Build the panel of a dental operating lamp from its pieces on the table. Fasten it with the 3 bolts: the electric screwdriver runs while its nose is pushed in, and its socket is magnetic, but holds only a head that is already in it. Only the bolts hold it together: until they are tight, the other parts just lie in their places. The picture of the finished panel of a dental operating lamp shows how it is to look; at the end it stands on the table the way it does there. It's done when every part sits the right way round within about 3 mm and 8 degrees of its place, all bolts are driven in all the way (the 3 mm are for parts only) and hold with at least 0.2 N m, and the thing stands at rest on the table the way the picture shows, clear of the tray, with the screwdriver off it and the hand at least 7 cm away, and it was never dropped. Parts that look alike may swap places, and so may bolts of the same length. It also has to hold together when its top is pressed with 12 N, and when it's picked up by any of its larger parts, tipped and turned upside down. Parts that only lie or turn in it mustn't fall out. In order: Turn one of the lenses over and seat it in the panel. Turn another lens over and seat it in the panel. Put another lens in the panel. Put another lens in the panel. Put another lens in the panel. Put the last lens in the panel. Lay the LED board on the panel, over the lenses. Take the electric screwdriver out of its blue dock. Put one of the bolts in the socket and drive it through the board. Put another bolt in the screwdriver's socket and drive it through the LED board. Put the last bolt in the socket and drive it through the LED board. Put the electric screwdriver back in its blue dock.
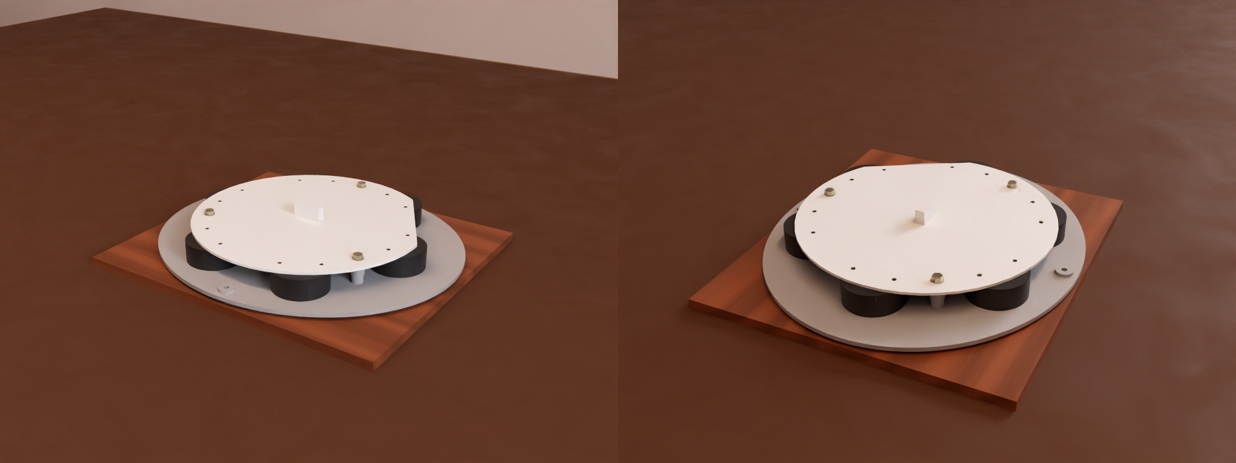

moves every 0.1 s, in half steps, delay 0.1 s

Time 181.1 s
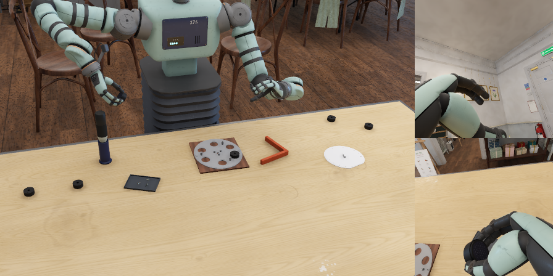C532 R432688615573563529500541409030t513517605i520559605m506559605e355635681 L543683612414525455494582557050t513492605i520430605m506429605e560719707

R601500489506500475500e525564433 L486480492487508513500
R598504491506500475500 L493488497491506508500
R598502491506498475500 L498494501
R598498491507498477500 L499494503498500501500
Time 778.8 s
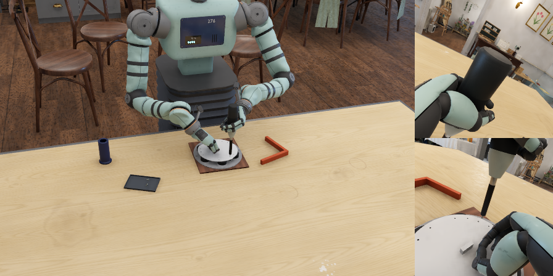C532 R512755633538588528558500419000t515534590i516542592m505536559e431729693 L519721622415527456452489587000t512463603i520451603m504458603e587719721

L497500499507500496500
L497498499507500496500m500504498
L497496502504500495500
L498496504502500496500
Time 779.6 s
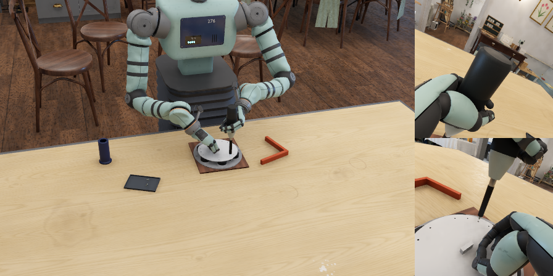C532 R512755633538588527558500419000t515534590i516542592m505536559e431729693 L518722622415532457451486586000t512463603i520451603m504458603e587718719

hold
hold
hold
Lt500491497
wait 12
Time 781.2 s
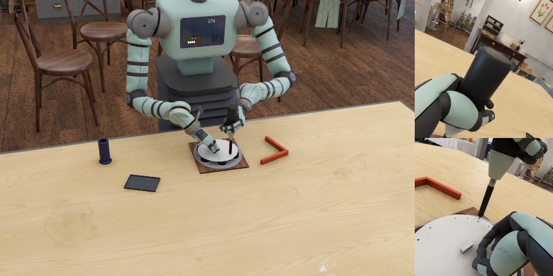C532 R512755633538588528558500419000t515534590i516542592m505536559e431729693 L518722622415532457451486586000t513463603i520451603m504458603e587718719

hold
hold
hold
hold
Lt500490496
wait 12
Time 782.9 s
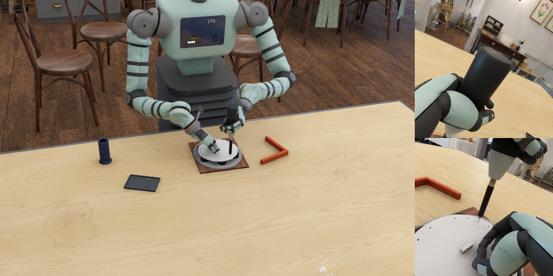C532 R512755633538588528558500419000t515534590i516542592m505536559e431729693 L518722622415532457451486586000t513462602i520451603m504458603e587718719

hold
Lt499491496
hold
hold
Lt500492497
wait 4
Li499503499
Lm500505498
hold
hold
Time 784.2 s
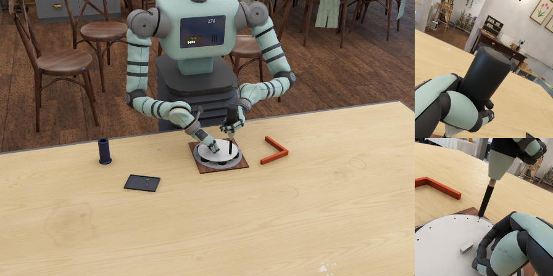C532 R512755633538588528558500419000t515534590i516542592m505536559e431729693 L518722622415532457451486586000t513462602i519451603m505458603e587718719

hold
Li500502500
Lt499492497
hold
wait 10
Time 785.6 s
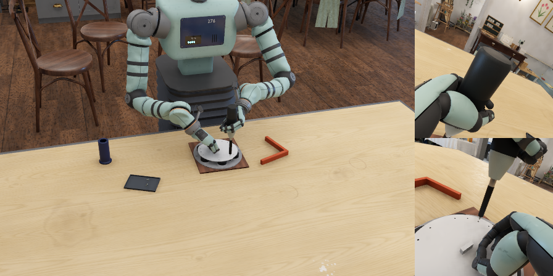C532 R512755633538588528558500419000t515534590i516542592m505536559e431729693 L518722622415532457451486586000t513463602i520451603m505458603e587718719

hold
hold
hold
hold
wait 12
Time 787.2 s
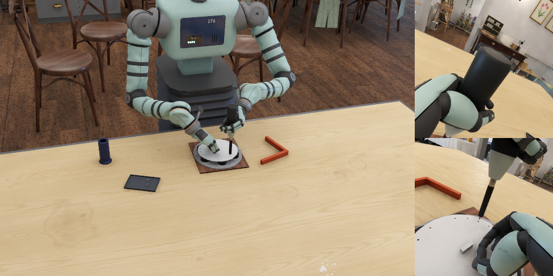C532 R512755633538588528558500419000t515534590i516542592m505536559e431729693 L518722622415532457451486586000t513463602i520451603m505458603e587718719

hold
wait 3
Lm500505497
hold
hold
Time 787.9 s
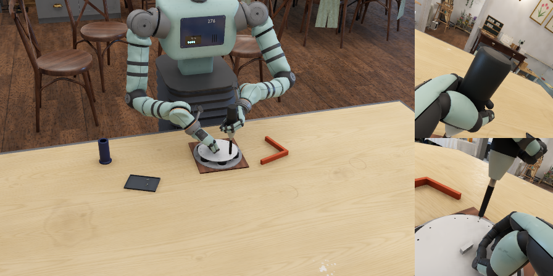C532 R512755633538588528558500419000t515534590i516542592m505536559e431729693 L518722622415532457451486586000t513463602i520451603m505458603e587718719

hold
hold
Li499503499
hold
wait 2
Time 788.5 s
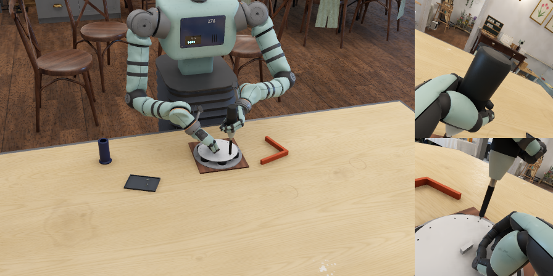C532 R512755633538588528558500419000t515534590i516542592m505536559e431729693 L518722622415532457451486586000t513463602i519451603m505458603e587718719

hold
hold
hold
hold
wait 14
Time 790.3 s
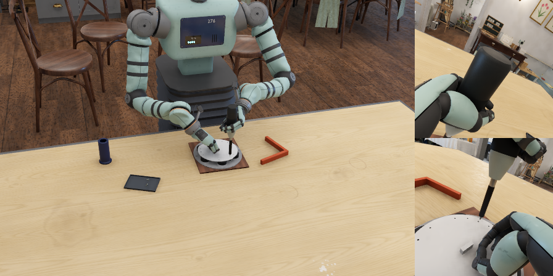C532 R512755633538588528558500419000t515534590i516542592m505536559e431729693 L518722622415532457451486586000t513463602i519451603m505458603e587718719

hold
hold
hold
hold
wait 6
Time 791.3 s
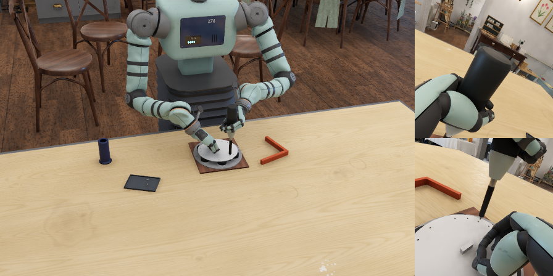C532 R512755633538588528558500419000t515534590i516542592m505536559e431729693 L518722622415532457451486586000t513463602i519451603m505458603e587718719

Lt498492497
hold
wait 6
Li500502500
Lm499505498
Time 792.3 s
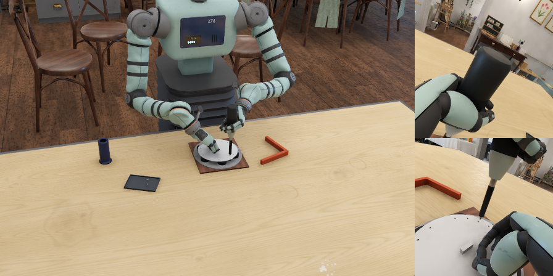C532 R512755633538588528558500419000t515534590i516542592m505536559e431729693 L518722622415532457451486586000t512463602i519452603m505458603e587718719

hold
hold
Lt499492497i500503499m500504498
hold
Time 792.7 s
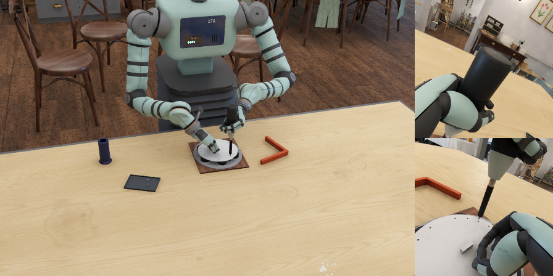C532 R512755633538588528558500419000t515534590i516542592m505536559e431729693 L518722622415532457451486586000t512463602i519451603m504458603e587718719

hold
Li500502499
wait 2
Lm500505498
hold
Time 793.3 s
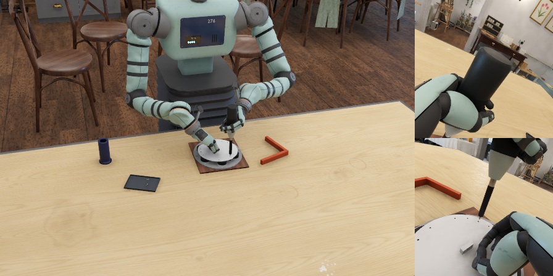C532 R512755633538588528558500419000t515534590i516542592m505536559e431729693 L518722622415532457451486586000t512463602i520452603m505458603e587718719

hold
hold
Lm499506497
hold
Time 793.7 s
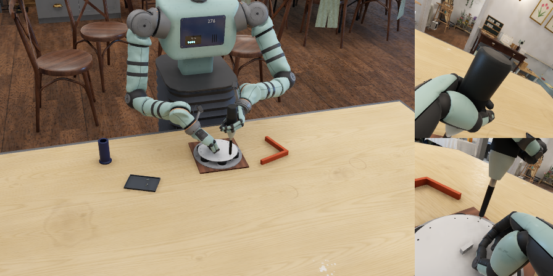C532 R512755633538588528558500419000t515534590i516542592m505536559e431729693 L518722622415532457451486586000t512463602i520452603m505458603e587718719

hold
Lm500505497
Lm500504498
hold
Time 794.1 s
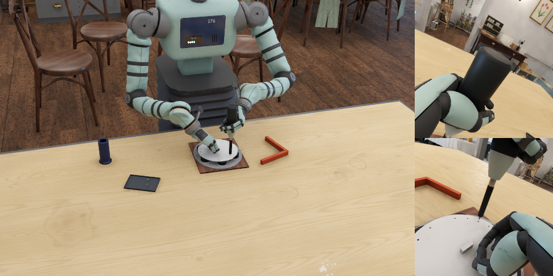C532 R512755633538588528558500419000t515534590i516542592m505536559e431729693 L518722622415532457451486586000t512463602i520452603m505459603e587718719

Lm499505498
hold
hold
Lm500504498
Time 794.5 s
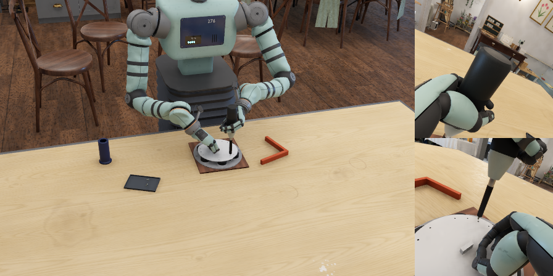C532 R512755633538588528558500419000t515534590i516542592m505536559e431729693 L518722622415532457451486586000t512463602i520452603m504459603e587718719

Lt500492497
hold
hold
hold
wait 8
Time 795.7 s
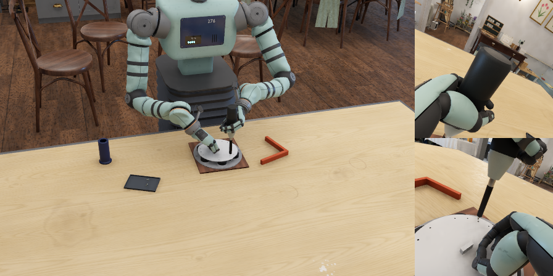C532 R512755633538588528558500419000t515534590i516542592m505536559e431729693 L518722622415532457451486586000t512463602i520452603m504459603e587718719

hold
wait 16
Lm501505497
hold
hold
